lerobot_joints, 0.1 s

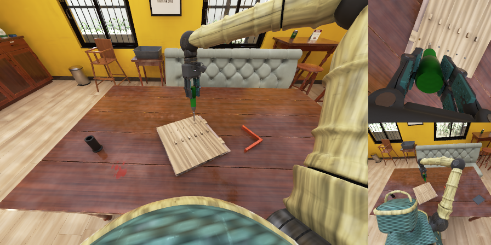R joints 138 31 43 99 -44 -82 22, 698 -178 206, -23 -5 -97, -34 94 3, 36. Torso joints 456. Base. Camera 132 -17 549, 71 -14 -69, -20 -98 0
{"j1.pos": 137.9, "j2.pos": 30.8, "j3.pos": 43.0, "j4.pos": 98.7, "j5.pos": -43.8, "j6.pos": -82.4, "j7.pos": 22.3, "grip.pos": 32, "t1.pos": 456.0, "forward.pos": 0.0, "left.pos": 0.0, "turn_left.pos": 0.0}

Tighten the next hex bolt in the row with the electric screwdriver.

{"j1.pos": 139.0, "j2.pos": 30.0, "j3.pos": 41.1, "j4.pos": 98.9, "j5.pos": -42.4, "j6.pos": -81.4, "j7.pos": 28.4, "grip.pos": 0, "t1.pos": 456.1, "forward.pos": 0.0, "left.pos": 0.0, "turn_left.pos": 0.0}
